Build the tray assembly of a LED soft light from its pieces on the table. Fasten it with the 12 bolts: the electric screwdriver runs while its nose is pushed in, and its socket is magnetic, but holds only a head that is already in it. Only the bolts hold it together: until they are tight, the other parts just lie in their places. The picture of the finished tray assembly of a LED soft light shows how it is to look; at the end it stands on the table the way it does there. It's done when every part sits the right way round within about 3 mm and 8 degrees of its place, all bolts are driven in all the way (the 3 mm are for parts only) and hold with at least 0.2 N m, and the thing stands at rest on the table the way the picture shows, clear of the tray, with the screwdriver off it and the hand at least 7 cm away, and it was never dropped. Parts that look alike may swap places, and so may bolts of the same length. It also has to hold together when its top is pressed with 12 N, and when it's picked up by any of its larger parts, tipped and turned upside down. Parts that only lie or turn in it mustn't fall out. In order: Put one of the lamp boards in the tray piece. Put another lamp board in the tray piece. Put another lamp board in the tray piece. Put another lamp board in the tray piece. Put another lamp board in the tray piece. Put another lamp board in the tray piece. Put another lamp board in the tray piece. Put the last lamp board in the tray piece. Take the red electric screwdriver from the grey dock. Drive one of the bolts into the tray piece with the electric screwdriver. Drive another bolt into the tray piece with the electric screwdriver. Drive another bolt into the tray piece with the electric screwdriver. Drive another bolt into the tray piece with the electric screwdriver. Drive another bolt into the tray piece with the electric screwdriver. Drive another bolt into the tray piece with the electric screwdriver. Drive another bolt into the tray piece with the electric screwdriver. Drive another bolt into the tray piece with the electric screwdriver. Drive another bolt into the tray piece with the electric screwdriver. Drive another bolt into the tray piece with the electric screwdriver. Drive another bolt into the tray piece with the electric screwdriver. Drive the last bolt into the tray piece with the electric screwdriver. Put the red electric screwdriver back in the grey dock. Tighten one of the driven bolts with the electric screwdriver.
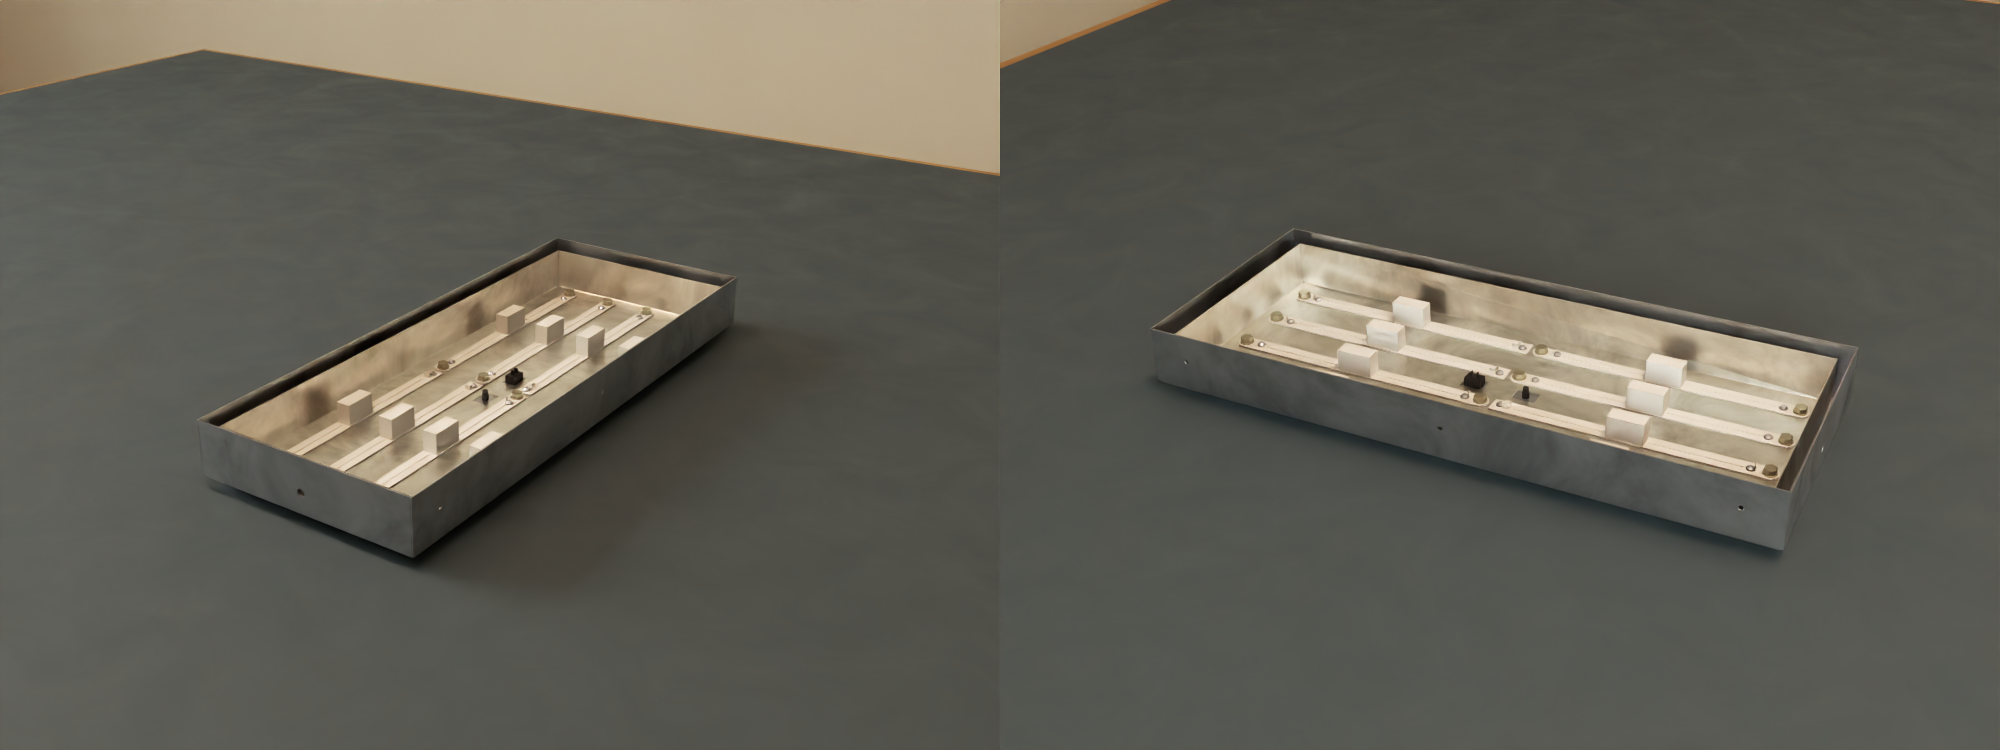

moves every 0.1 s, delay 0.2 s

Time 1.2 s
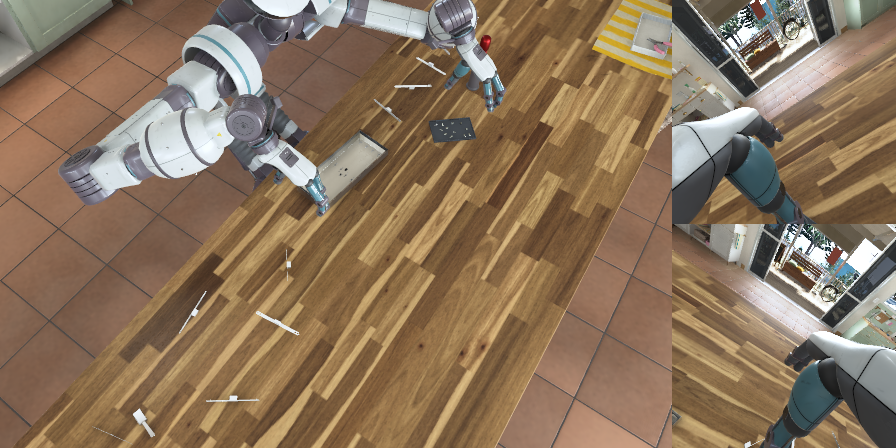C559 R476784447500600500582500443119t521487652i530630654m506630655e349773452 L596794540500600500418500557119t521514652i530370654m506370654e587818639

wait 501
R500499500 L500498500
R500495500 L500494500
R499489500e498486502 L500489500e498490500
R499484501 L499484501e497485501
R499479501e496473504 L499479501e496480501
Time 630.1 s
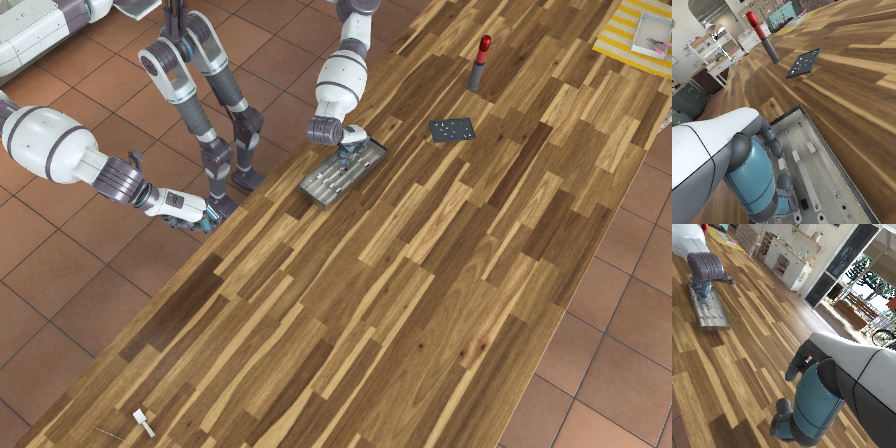C559 R411798428500600500600500492017t525532633i526585635m509555593e288719480 L513866539500600500435500424019t525468633i526413634m509444586e515780623

Li499500501
Li500501501
L500501501
Li500502501
Li500502501
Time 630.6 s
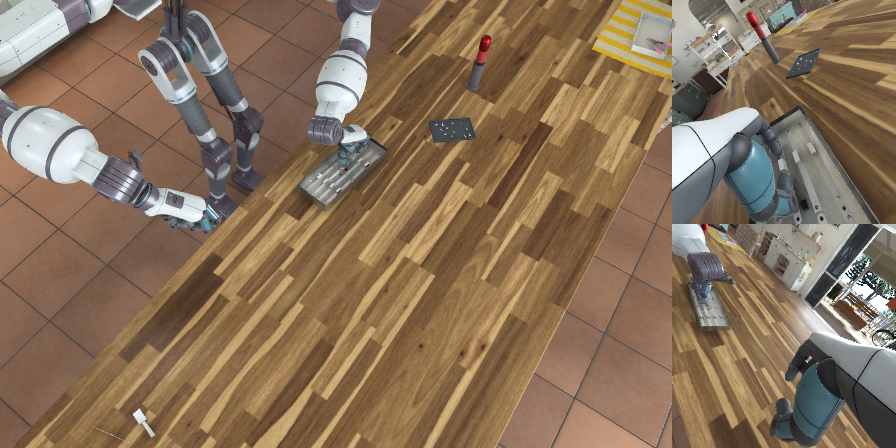C559 R411798428500600500600500492017t525532633i526585635m509555593e288719480 L513866539500600500436500424020t525469633i525412635m509446593e515780623

L500500500i500502501
L500495499i500502501
L500487499
L500471500498502501500i500501500
L501460502495506504500i500500499e517480518
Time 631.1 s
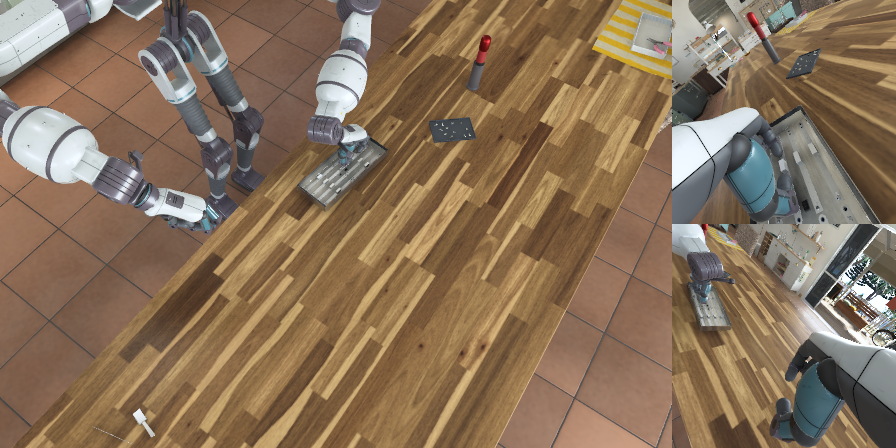C559 R411798428500600500600500492017t525532633i526585635m509555593e288719480 L513865539500600500435500424018t525468633i525415636m509445593e516780624

L502462504489514509500
L504470504484521513500
L504475504481524515500
L505474503481524515500e518483560
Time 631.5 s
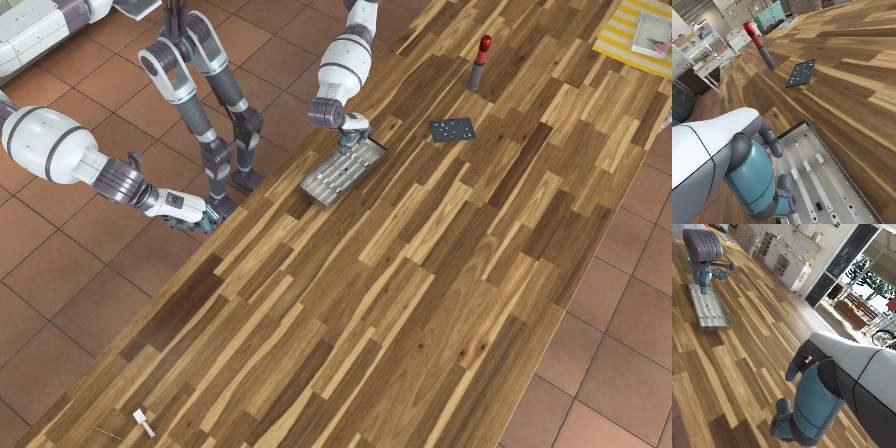C559 R410798428501600500600499492017t525532633i526585635m509555593e288719480 L513851539494600492429491431018t525468633i525415635m509445593e522773631

L504477502486518511500
L502481501491510507500
L499491500496504504500
hold
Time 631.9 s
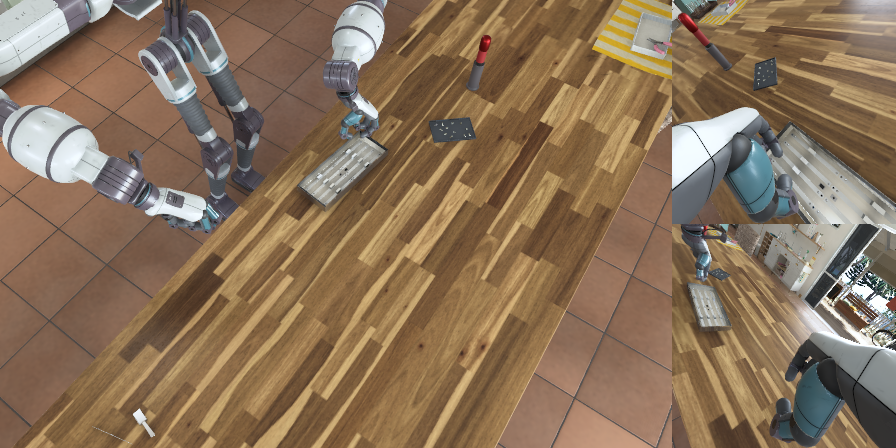C559 R411797428501600500600499492017t525532633i526585635m509555593e288719480 L514841539471592475416463461018t525468633i525415635m509445593e529767653

hold
hold
hold
hold
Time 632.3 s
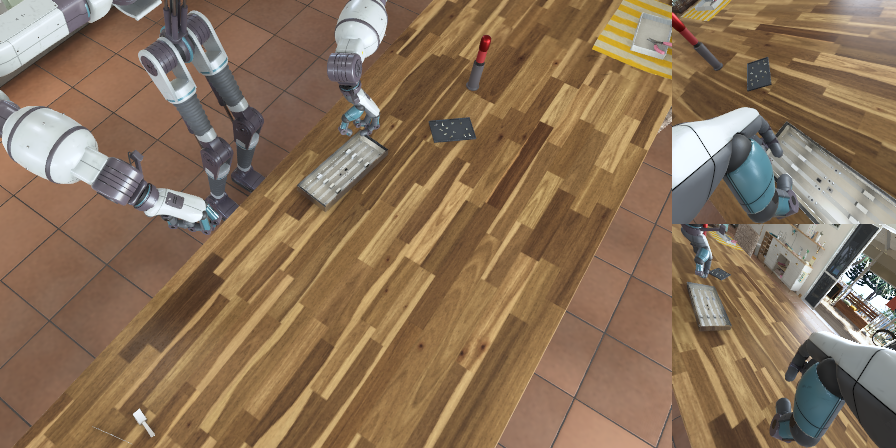C559 R410798428500600500600500492017t525532633i526585635m509555593e288719480 L513838539467591473416459465018t525468633i525415635m509445593e530766656

hold
L499500498499501500500
L498499496498502500500
L497498493497503500500e502496498
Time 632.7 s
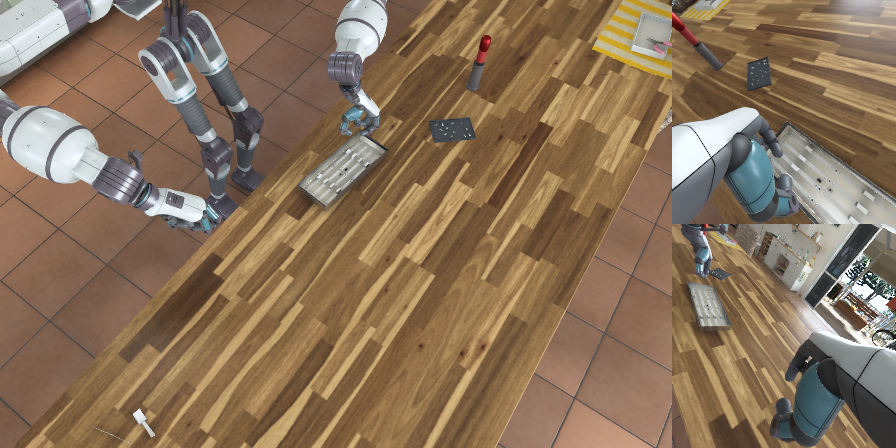C559 R411798428500600500600500492017t525532633i526585635m509555593e288719480 L513838539467590473416459465018t525468633i525415635m509445593e530766657

L495496490496504500500
L493495486495506500500e502495497
L491494483493507500500e502494497
L490492480492509499500e502492496
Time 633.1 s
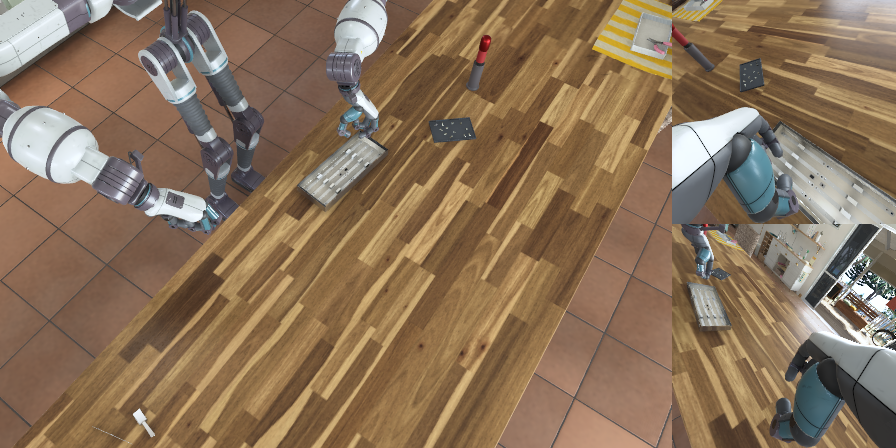C559 R411798428500600500600500492017t525532633i526585635m509555593e288719480 L511837536466589470414458472018t525468633i525415635m509445593e530765656

L487492479491510499500e502493496
L485489477490511499500e502492496
L483488476488513499500e503491496
L482484473487514499500e503489496
